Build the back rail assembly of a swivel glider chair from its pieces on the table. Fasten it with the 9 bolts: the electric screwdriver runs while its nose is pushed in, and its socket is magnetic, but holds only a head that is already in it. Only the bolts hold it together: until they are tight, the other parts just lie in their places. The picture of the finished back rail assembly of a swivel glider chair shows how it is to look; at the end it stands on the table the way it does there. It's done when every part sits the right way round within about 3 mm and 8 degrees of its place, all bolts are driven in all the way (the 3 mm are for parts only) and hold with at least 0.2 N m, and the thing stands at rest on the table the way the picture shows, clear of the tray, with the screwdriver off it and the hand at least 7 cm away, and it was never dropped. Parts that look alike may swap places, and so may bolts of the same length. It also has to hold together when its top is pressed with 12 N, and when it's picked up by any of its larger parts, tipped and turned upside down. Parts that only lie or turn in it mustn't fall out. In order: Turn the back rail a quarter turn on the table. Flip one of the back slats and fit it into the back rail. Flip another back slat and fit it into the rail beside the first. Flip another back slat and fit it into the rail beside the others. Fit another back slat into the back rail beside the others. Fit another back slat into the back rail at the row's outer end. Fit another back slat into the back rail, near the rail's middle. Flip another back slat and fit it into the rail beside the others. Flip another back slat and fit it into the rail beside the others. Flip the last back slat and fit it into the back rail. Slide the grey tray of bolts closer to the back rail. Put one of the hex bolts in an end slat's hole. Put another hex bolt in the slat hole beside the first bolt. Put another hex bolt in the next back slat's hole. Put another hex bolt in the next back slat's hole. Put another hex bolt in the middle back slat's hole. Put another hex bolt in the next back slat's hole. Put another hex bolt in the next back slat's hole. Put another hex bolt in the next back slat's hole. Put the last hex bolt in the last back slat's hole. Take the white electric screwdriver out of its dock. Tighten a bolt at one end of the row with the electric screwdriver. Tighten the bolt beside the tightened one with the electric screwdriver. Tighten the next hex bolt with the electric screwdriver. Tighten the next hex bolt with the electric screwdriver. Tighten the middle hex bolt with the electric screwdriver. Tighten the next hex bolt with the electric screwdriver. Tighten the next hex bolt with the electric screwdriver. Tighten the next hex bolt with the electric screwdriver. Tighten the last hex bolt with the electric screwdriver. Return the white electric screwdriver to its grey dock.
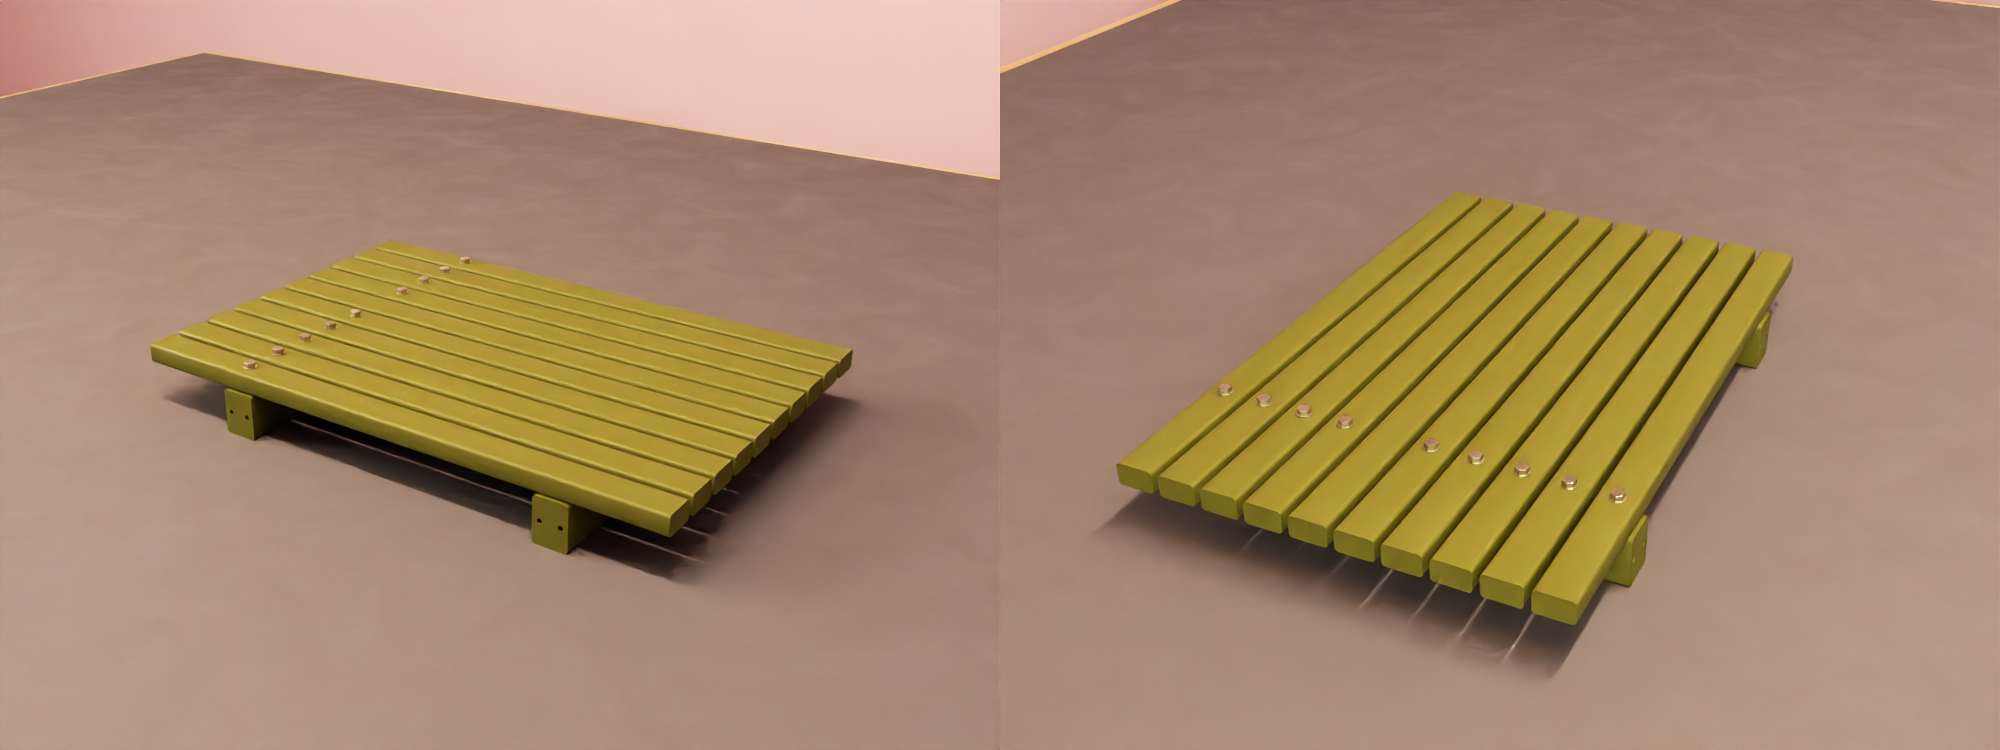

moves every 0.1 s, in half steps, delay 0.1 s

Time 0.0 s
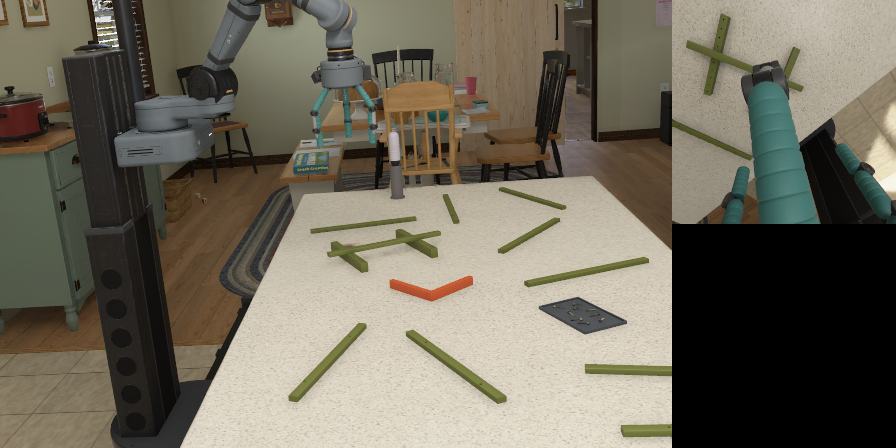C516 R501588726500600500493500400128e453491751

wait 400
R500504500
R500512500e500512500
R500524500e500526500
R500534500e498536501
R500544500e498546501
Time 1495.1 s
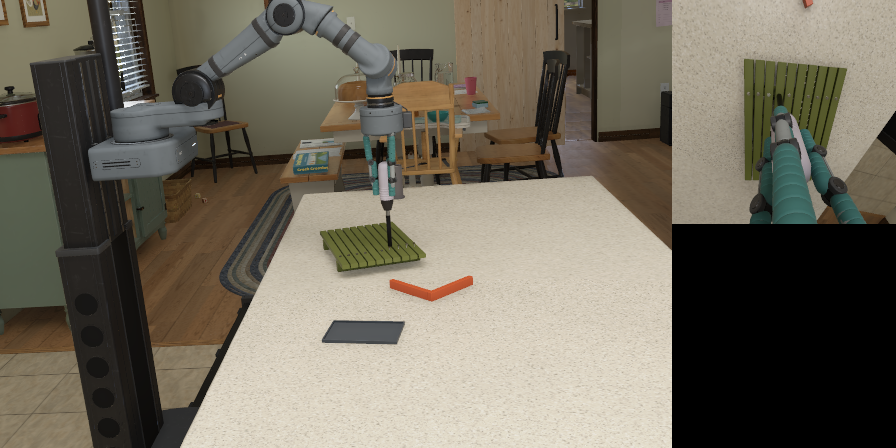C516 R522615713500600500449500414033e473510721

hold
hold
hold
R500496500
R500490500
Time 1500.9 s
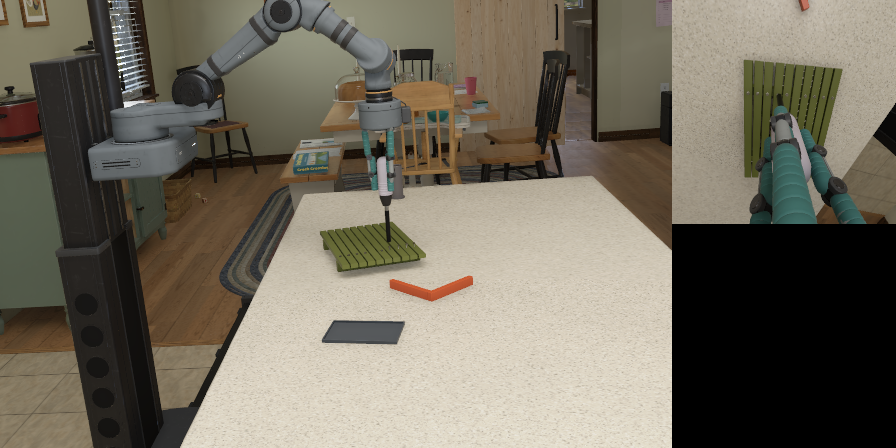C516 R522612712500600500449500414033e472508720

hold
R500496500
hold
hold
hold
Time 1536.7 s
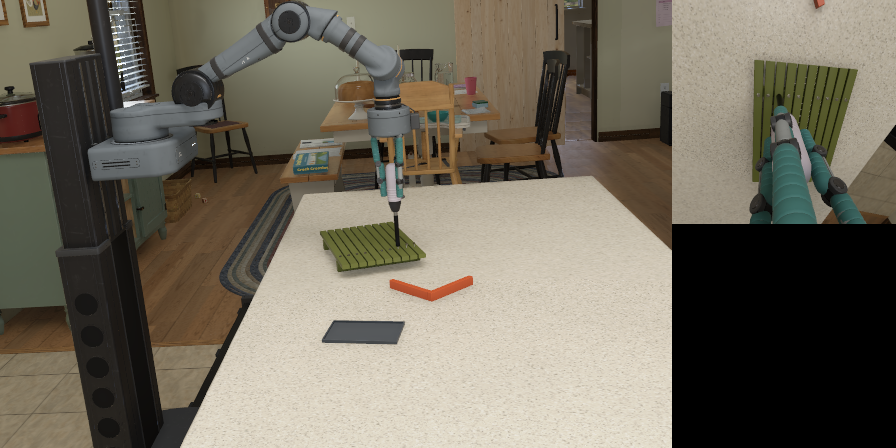C516 R527617714500600500449500414033e476514722

hold
hold
R502508499
hold
R500508500
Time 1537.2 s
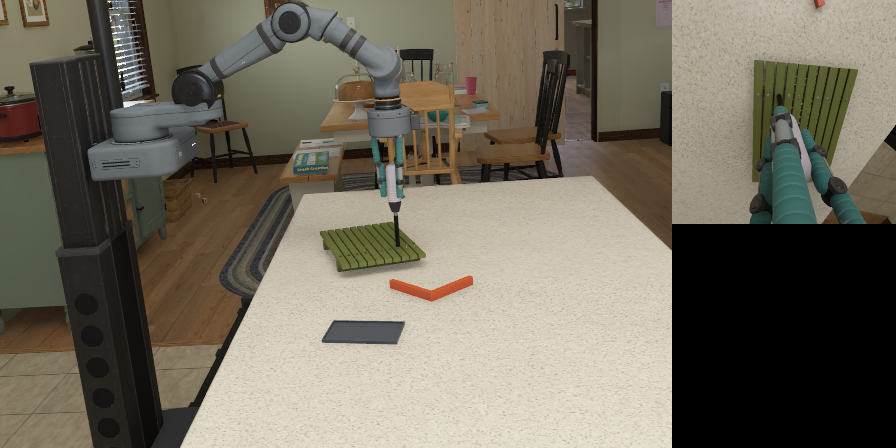C516 R527617714500600500449500414033e476514721

R500508500
hold
hold
hold
hold
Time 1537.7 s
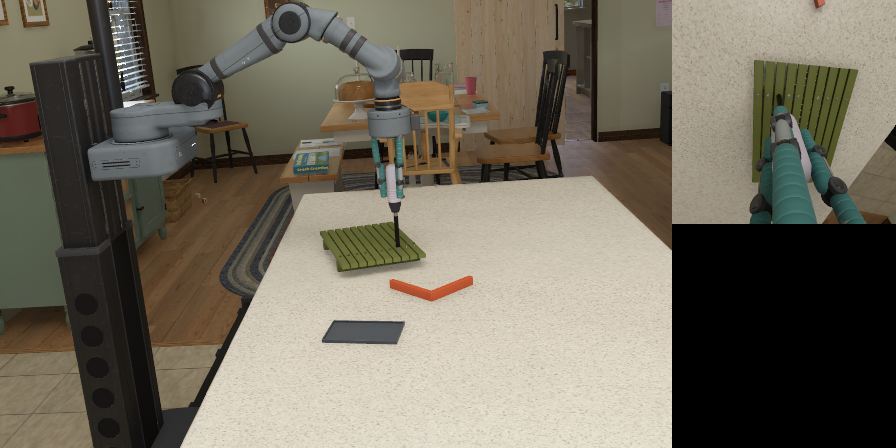C516 R527617714500600500449500414033e476514721

hold
hold
hold
R500510500
hold
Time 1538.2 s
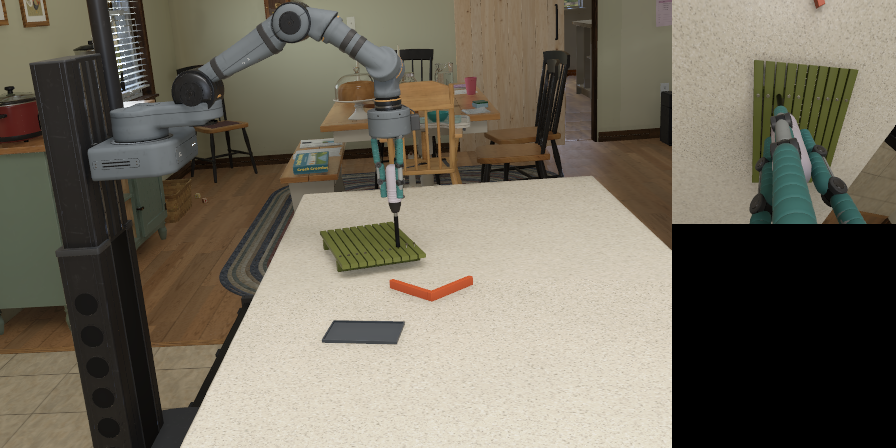C516 R527617714500600500449500414033e477514721

R500510500
hold
R502510499
R502512499
hold
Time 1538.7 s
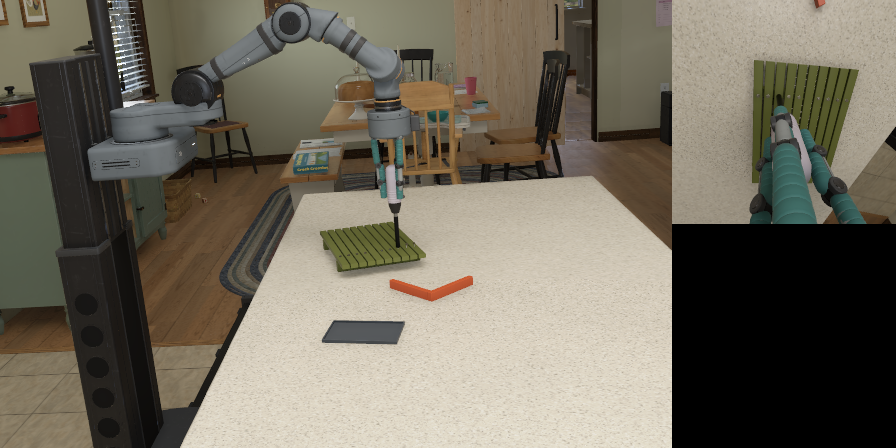C516 R527618714500600500449500414033e477515721

hold
hold
R500512500
hold
hold
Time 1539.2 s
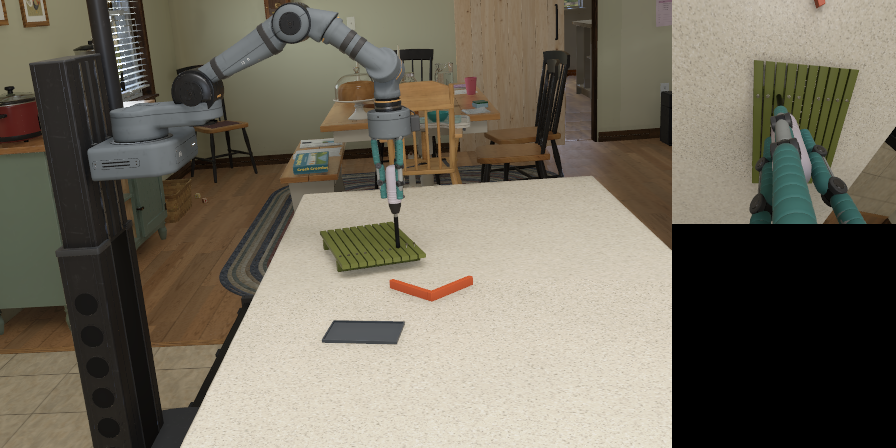C516 R527618714500600500449500414033e477515721

R503512501
hold
hold
R500512500
hold
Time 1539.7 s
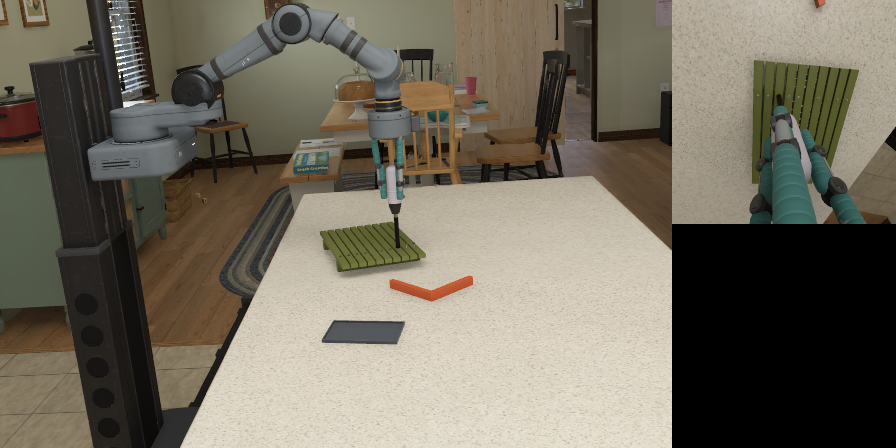C516 R527618714500600500449500414033e477515722

hold
R502514499
hold
R500512500
hold
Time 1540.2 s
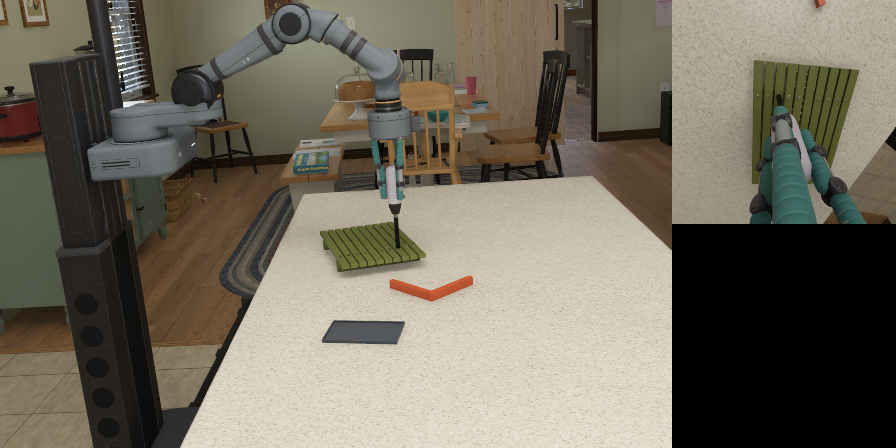C516 R527618714500600500449500414033e477515721

hold
R502512499
hold
hold
R501512502
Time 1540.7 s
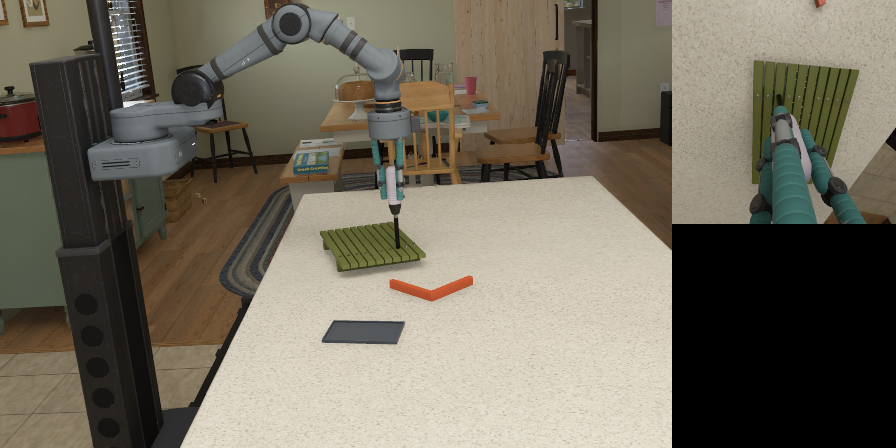C516 R527618714500600500449500414033e477515721

hold
R500514500
R502512499
hold
hold
